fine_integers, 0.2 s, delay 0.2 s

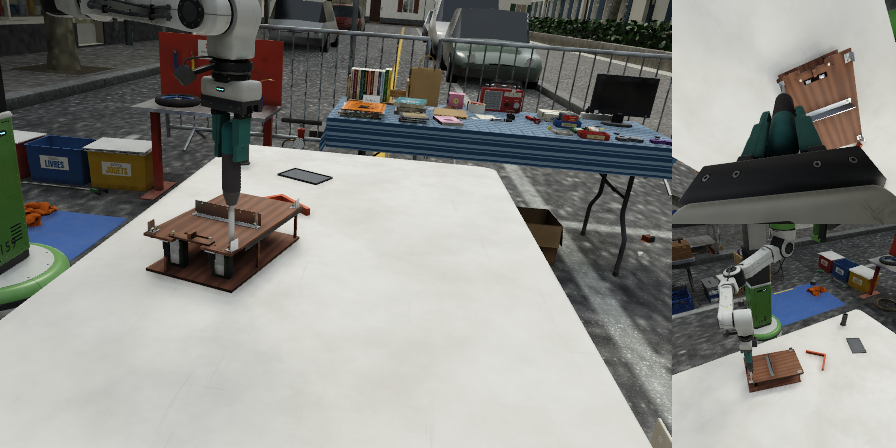R 770 -424 1023, 0 0 -100, -89 45 0, 32. Base. Camera 1051 -1332 1266, -9 93 -36, 99 13 7
77049,-42384,102305,16518,-26696,-11,3240,0,0,0

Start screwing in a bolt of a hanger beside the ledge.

77148,-42285,102572,15205,-27451,-24,0,0,0,0
